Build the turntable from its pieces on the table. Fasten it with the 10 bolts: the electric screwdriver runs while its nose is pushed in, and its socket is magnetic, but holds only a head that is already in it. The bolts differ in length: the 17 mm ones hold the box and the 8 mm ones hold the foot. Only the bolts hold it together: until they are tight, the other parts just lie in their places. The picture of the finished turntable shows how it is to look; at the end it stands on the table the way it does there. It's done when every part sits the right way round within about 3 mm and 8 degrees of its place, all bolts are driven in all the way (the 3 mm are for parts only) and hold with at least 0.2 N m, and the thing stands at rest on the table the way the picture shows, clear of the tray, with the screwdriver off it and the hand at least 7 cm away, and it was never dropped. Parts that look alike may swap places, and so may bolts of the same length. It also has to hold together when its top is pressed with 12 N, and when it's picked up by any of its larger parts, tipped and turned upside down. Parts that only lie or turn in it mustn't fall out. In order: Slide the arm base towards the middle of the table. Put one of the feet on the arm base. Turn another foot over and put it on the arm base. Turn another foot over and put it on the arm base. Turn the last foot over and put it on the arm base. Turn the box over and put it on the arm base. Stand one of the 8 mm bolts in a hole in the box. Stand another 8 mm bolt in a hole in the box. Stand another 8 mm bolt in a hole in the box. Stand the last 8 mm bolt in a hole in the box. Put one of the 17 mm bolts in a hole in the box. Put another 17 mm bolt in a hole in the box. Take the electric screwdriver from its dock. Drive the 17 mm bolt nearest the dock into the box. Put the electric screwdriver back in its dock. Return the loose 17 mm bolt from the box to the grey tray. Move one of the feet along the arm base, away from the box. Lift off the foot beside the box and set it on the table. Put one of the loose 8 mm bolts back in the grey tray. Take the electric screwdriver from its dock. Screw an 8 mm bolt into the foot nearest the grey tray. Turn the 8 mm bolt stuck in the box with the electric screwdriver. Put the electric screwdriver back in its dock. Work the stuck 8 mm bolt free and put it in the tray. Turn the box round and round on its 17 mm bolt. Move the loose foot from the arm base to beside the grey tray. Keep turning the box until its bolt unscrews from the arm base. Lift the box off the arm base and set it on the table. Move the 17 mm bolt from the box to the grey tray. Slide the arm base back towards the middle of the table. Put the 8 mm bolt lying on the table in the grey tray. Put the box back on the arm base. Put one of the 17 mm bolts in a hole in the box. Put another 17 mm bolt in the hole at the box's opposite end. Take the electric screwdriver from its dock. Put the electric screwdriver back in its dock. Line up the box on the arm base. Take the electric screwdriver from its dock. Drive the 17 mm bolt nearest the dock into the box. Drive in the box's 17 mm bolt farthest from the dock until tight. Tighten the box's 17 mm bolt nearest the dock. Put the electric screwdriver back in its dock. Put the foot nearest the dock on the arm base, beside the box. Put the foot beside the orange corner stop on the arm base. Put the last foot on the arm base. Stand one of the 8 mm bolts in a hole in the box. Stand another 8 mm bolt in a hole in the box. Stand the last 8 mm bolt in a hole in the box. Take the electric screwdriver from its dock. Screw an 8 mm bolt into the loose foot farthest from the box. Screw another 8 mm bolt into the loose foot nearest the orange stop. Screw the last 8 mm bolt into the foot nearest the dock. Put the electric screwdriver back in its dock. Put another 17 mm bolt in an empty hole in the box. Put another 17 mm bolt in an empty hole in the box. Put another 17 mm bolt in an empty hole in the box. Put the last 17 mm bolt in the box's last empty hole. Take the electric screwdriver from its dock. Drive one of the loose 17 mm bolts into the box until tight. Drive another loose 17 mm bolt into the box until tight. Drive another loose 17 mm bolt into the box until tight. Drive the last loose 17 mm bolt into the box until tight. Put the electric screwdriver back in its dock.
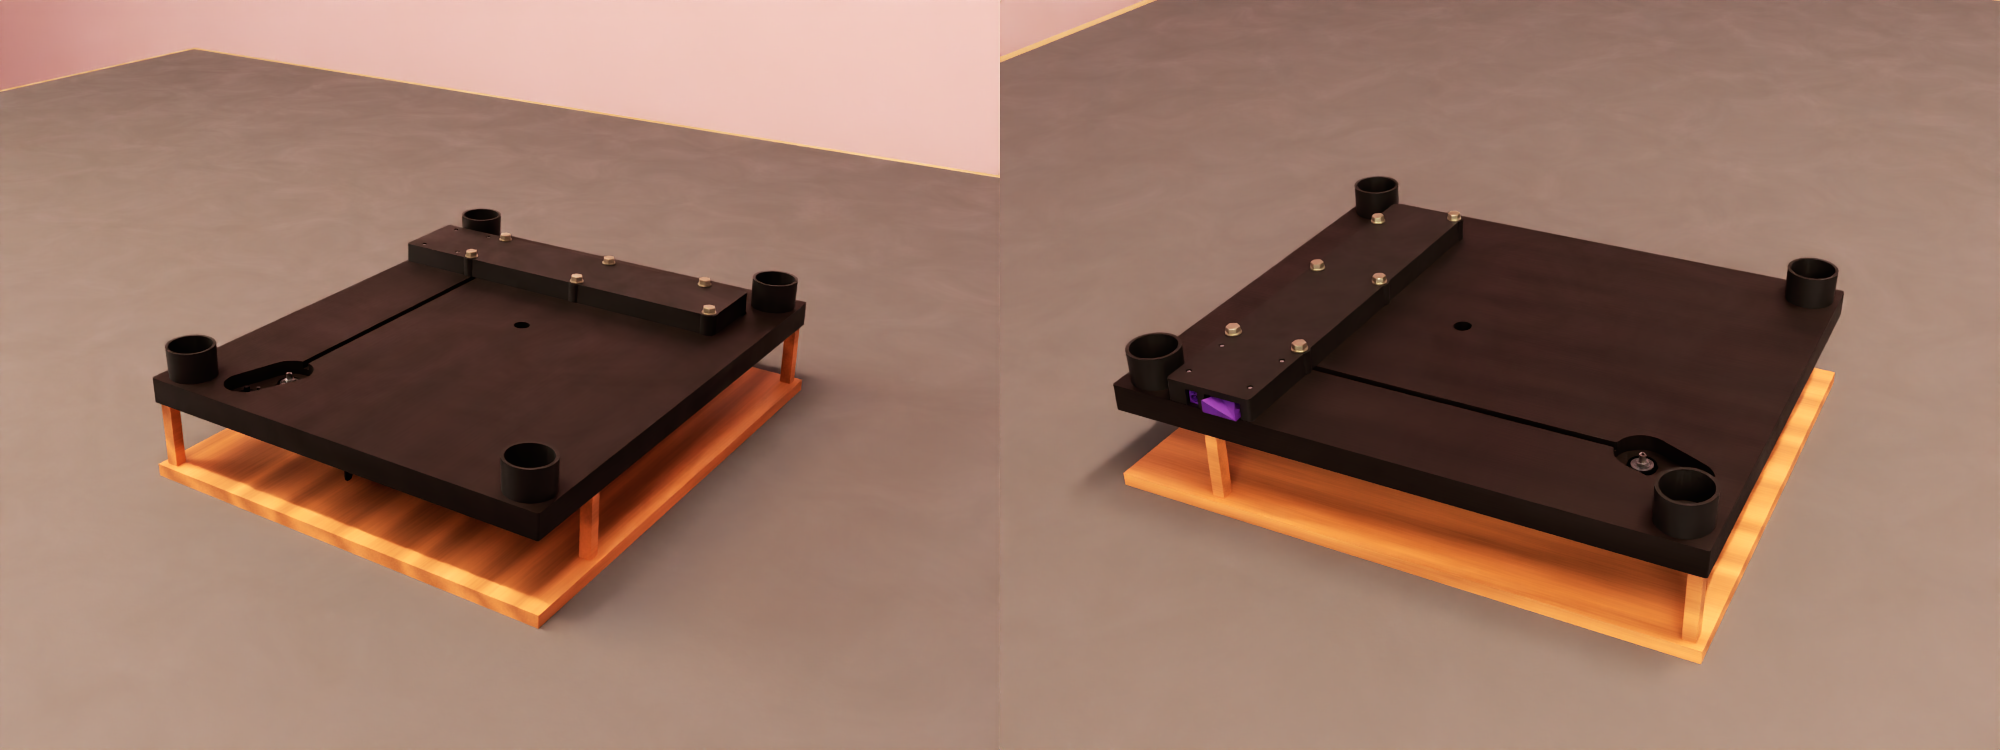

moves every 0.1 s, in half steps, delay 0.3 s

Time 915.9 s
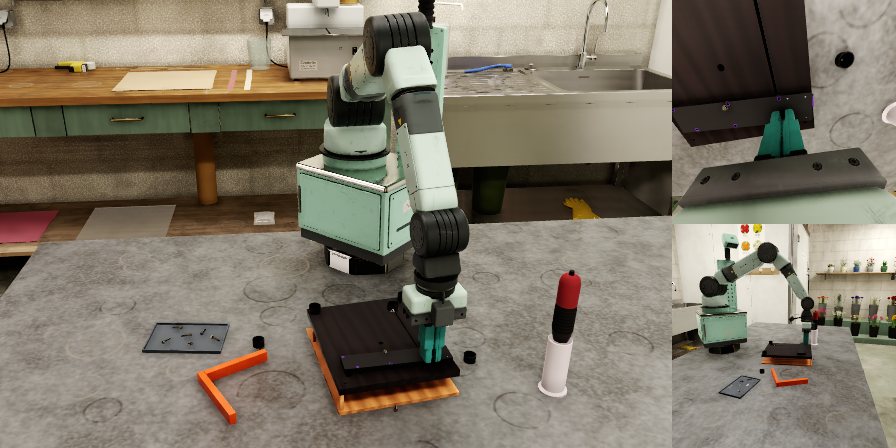C524 R545665478500600500597500525006e530543528

R500500500503490501500
R500500500503492501500
hold
R500500500500498500500
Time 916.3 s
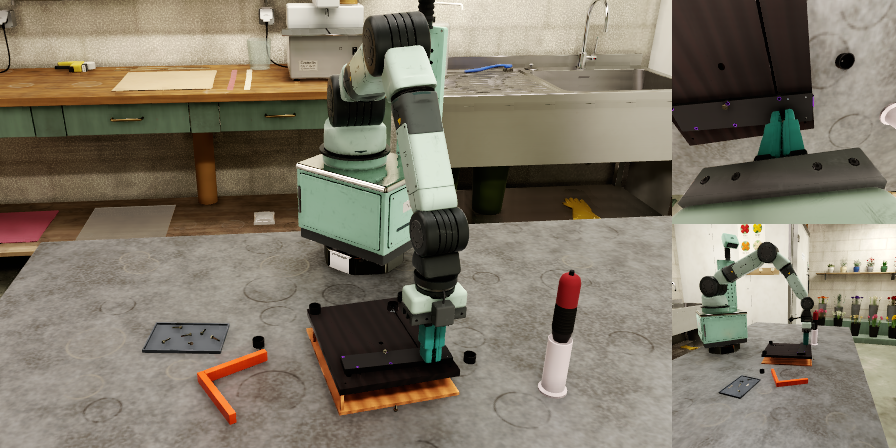C524 R545665478500600500596500528006e530543528

hold
hold
hold
hold
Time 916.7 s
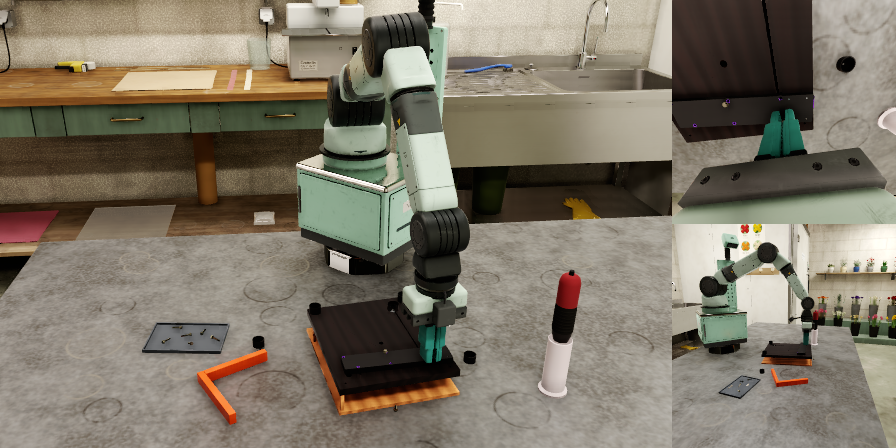C524 R545665478500600500595500531006e530543528

hold
hold
hold
hold
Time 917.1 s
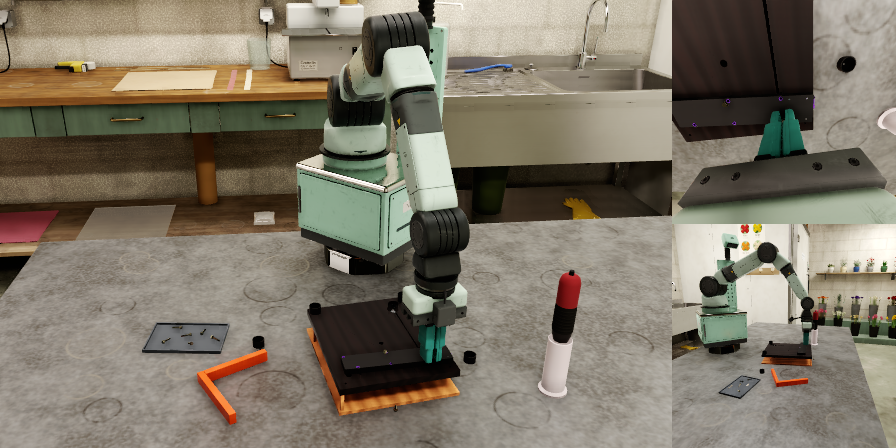C524 R545665478500600500595500531006e530543528

hold
hold
hold
hold
hold
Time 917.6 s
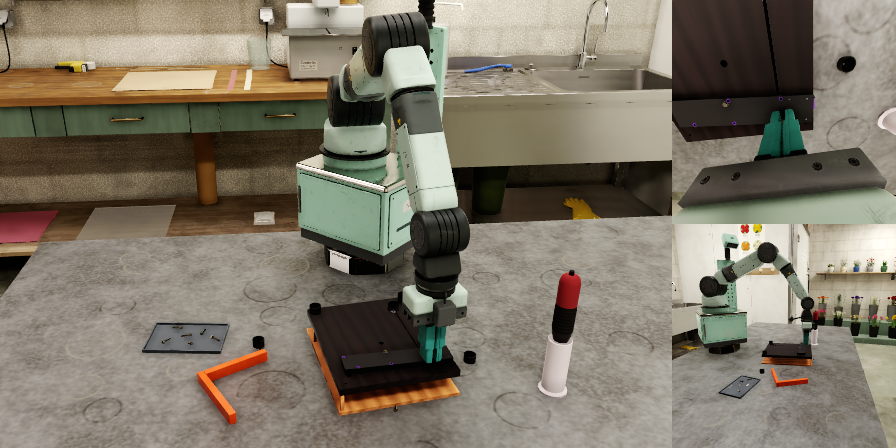C524 R545665478500600500595500532006e530543528

hold
hold
hold
hold
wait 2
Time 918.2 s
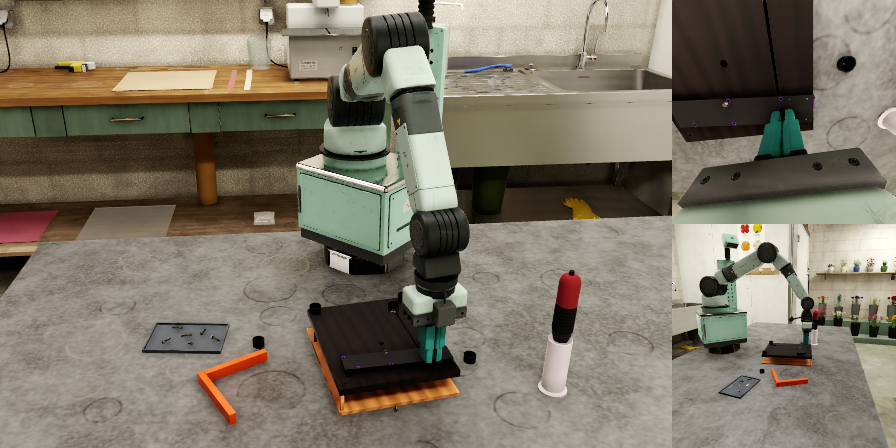C524 R545665478500600500595500532006e530543528

hold
hold
hold
hold
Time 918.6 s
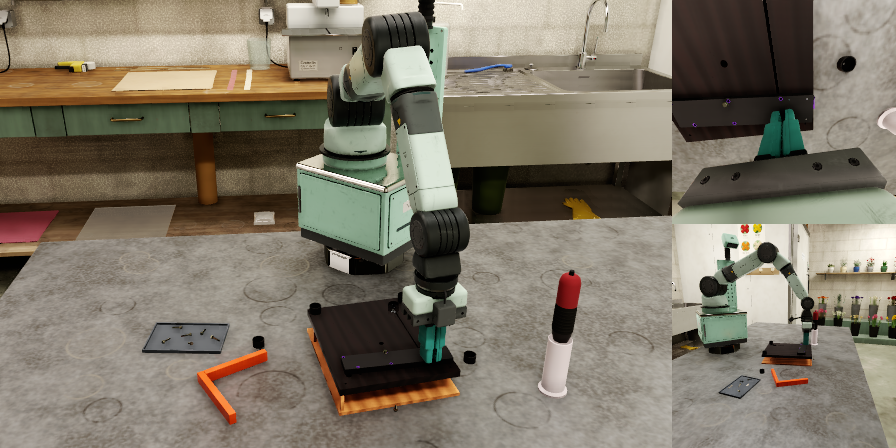C524 R545665478500600500595500532006e530543528

hold
hold
hold
hold
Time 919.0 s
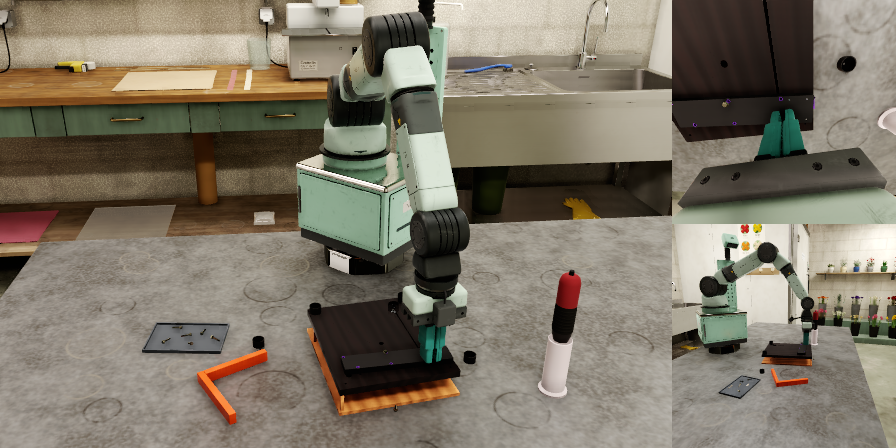C524 R545665478500600500595500532006e530543528

hold
hold
hold
hold
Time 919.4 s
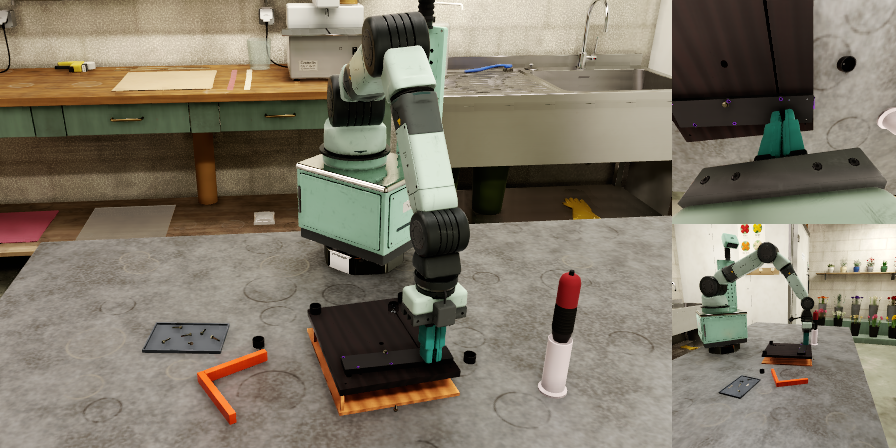C524 R545665478500600500595500531006e530543528

hold
hold
hold
hold
hold
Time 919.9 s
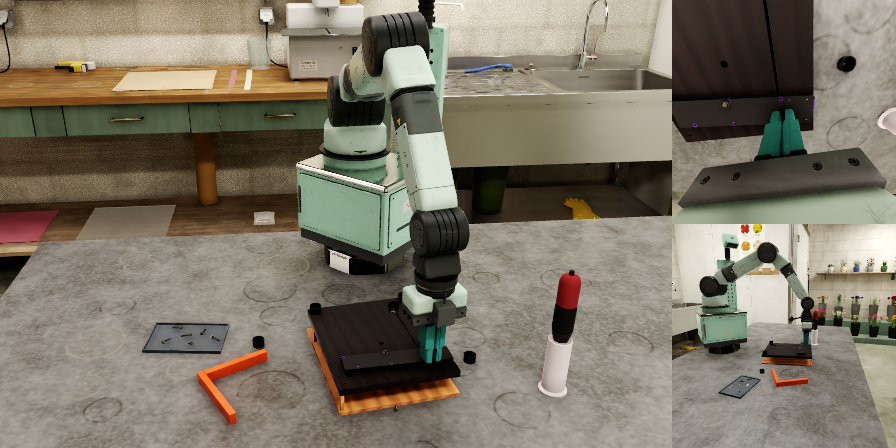C524 R545665478500600500595500531006e530543528

hold
hold
hold
hold
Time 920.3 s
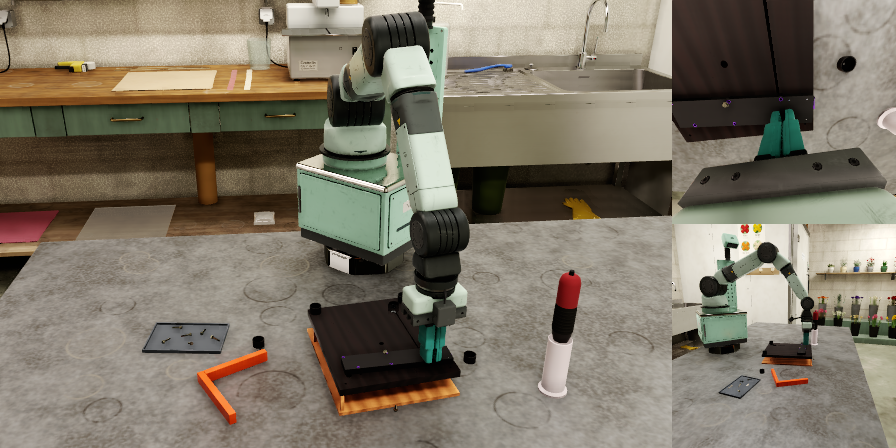C524 R545665478500600500595500531006e530543528

hold
hold
hold
hold
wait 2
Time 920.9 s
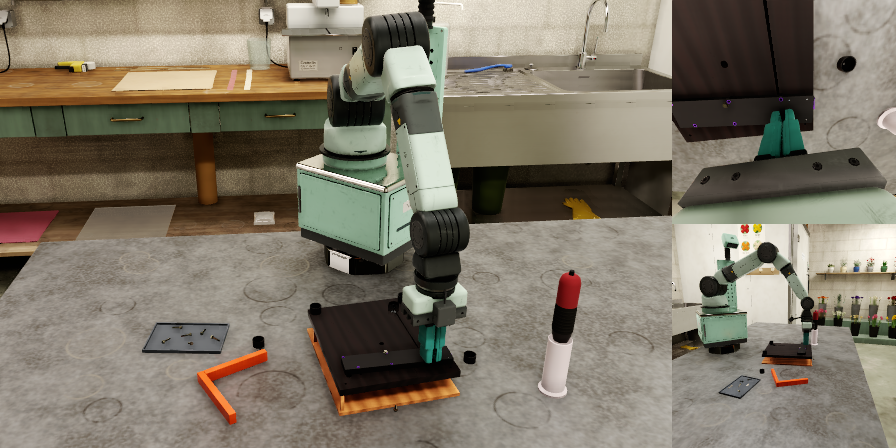C524 R545665478500600500595500532006e530543528

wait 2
R499500503503492501500
R498500501503482501500
R498500501502476499500
R500500500500476500500
R500500500500478500500
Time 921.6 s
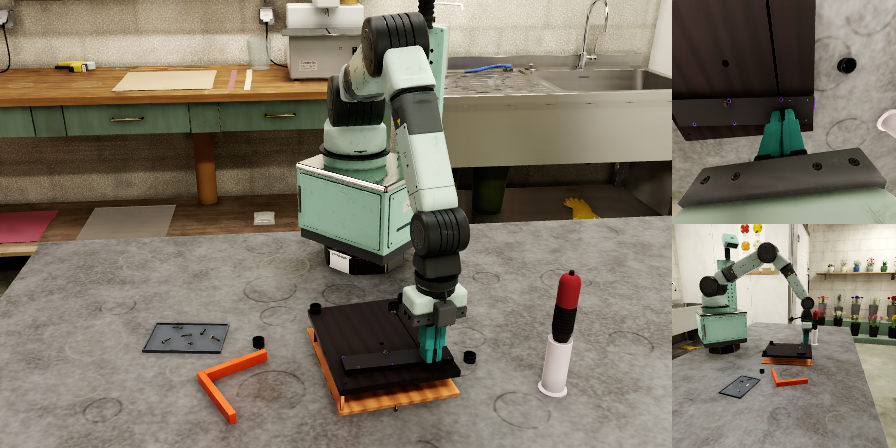C524 R545665478500600501592500539006e529543527

R501500502501480502500
R501500502500486500500
hold
R501500502502498499500
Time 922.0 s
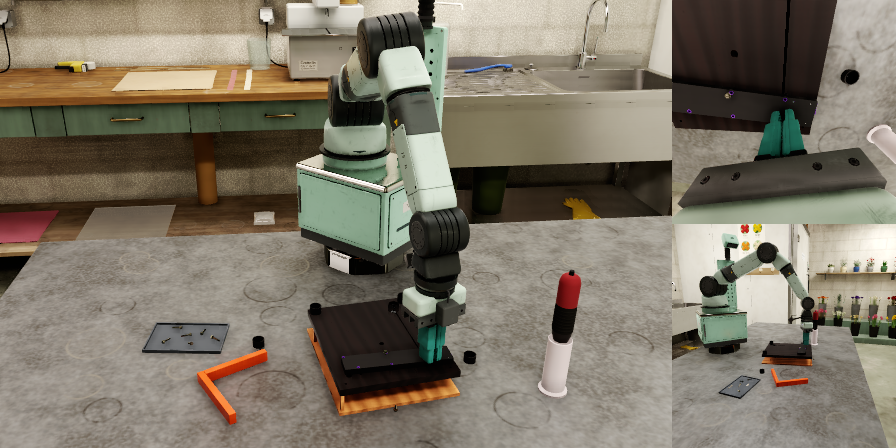C524 R545665478500600500586500551006e527543527

hold
hold
hold
hold
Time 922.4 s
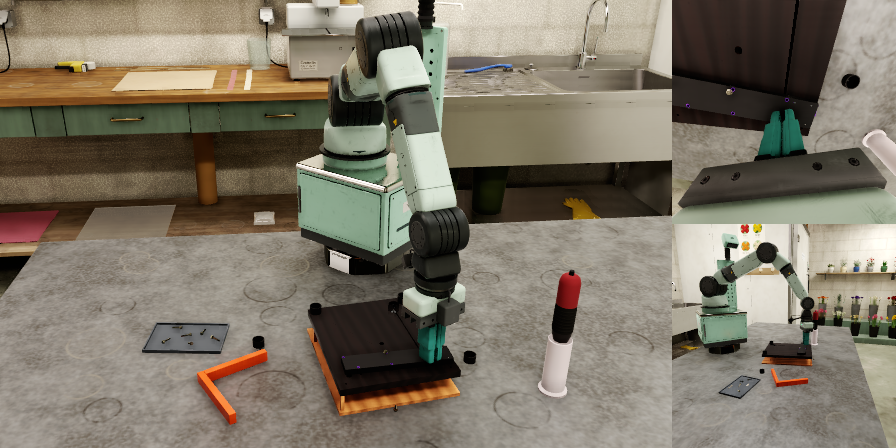C524 R545665478500600500584500554006e527543527

hold
hold
hold
hold
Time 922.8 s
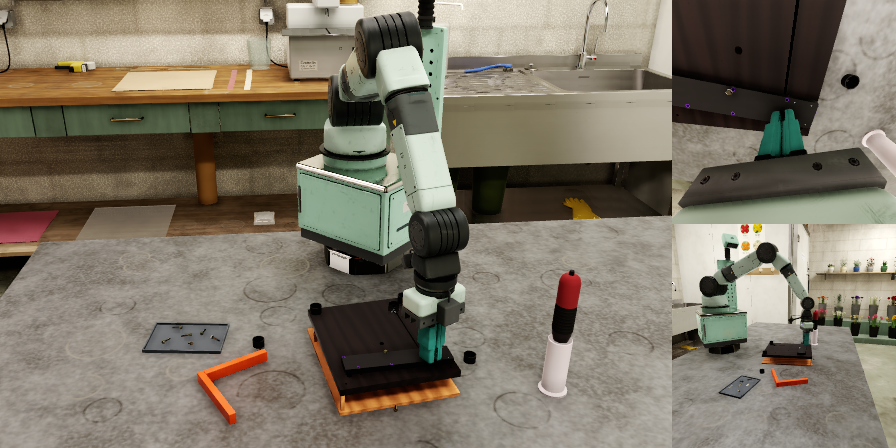C524 R545665478500600500584500554006e527543527

hold
hold
hold
hold
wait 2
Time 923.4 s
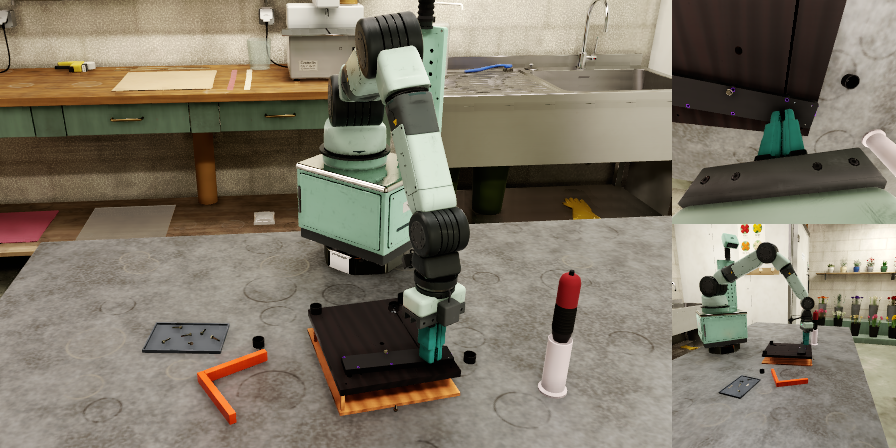C524 R545665478500600500584500554006e527543527

hold
hold
hold
hold
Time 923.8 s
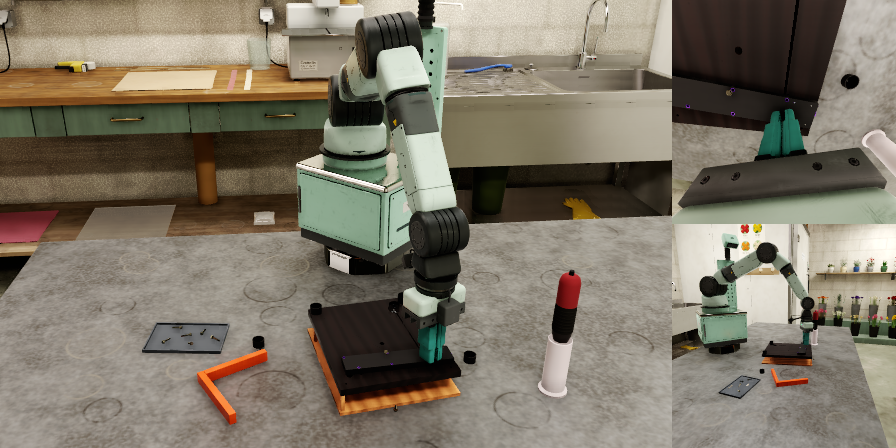C524 R545665478500600500584500554006e527543527

hold
hold
hold
hold
hold
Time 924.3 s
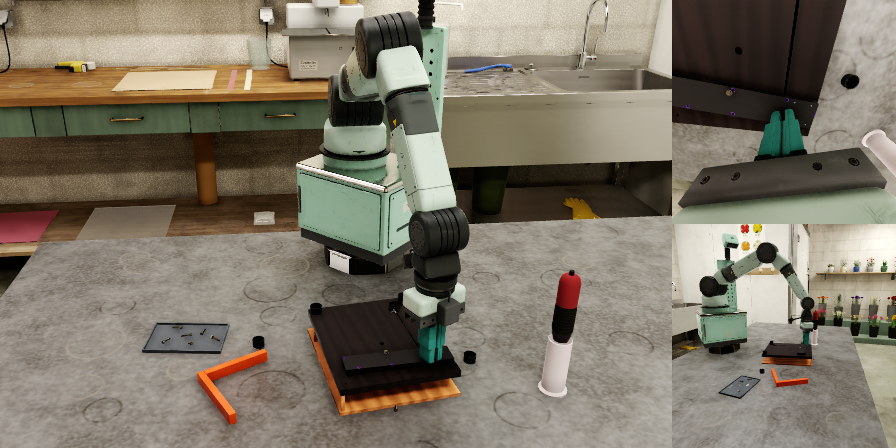C524 R545665478501600500584500554006e527543527

hold
hold
R500500500501498502500
R500500500501488502500
R500500500503480501500
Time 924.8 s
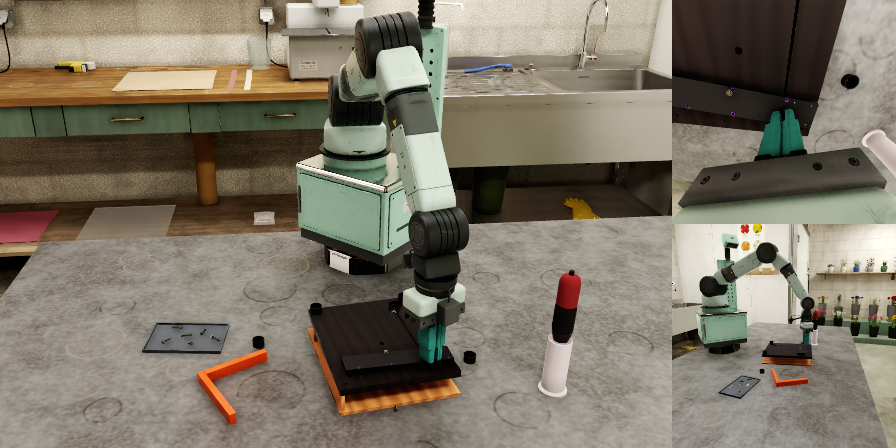C524 R545665478501600500584499554006e527543527

R500500500503476501500
R500500500500476500500
R500500500500478500500
R500500500500482500500
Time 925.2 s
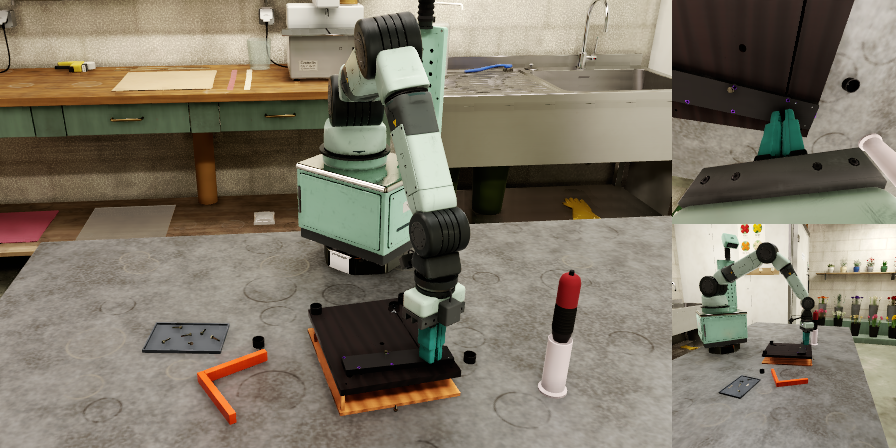C524 R545665478500600501579500561006e526543527

hold
hold
hold
hold
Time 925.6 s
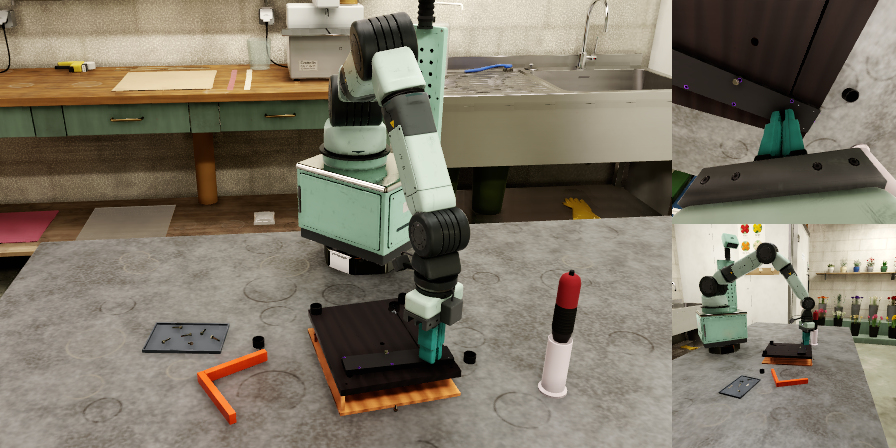C524 R545665478500600500569500572006e525543526

hold
R501500502503500501500
hold
hold
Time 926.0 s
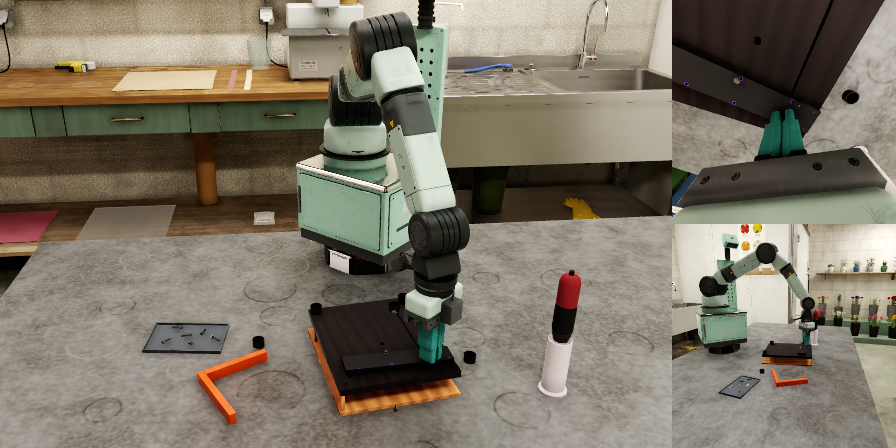C524 R545665478500600500569500572006e525543526

hold
hold
hold
hold
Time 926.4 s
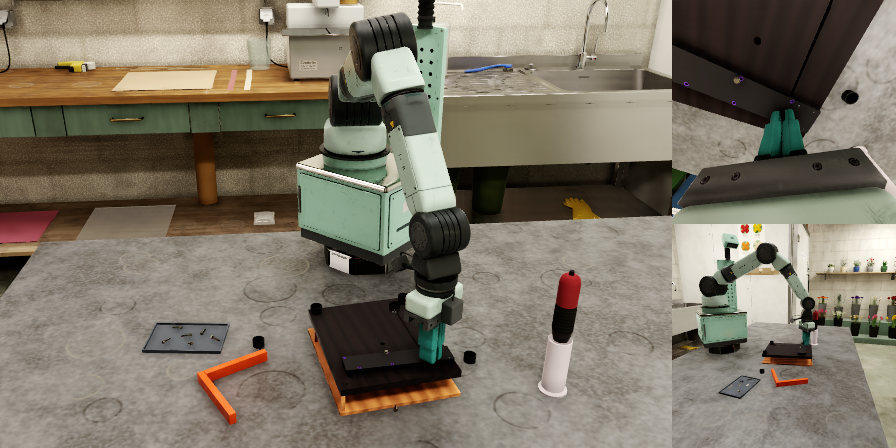C524 R545665478500600501569499572006e524544526

hold
hold
hold
hold
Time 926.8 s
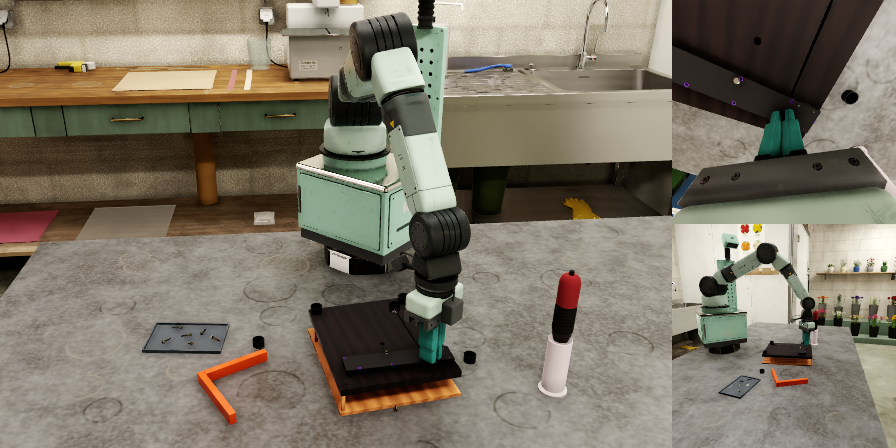C524 R545665478500600501569499572006e525544526

hold
hold
hold
hold
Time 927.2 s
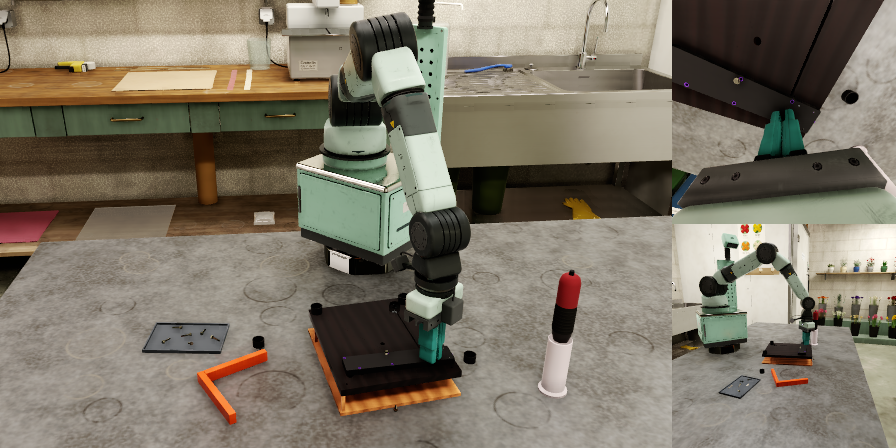C524 R545665478500600500569499572006e525544526

hold
hold
hold
hold
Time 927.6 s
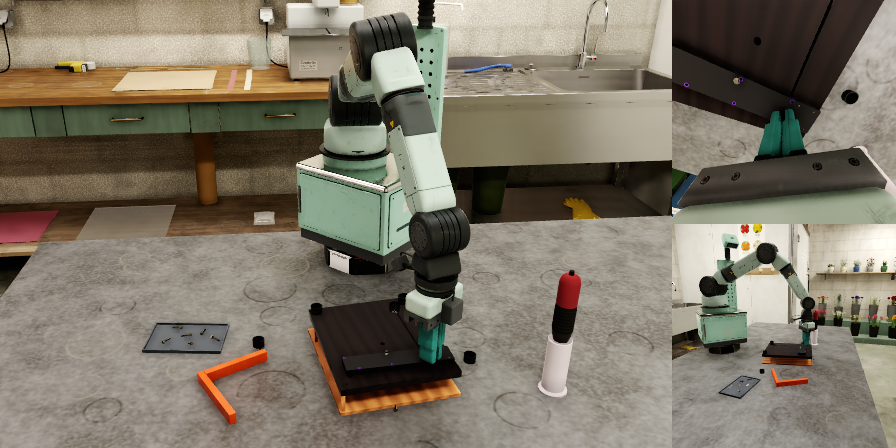C524 R545665478500600500569500572006e525544526

hold
hold
hold
hold
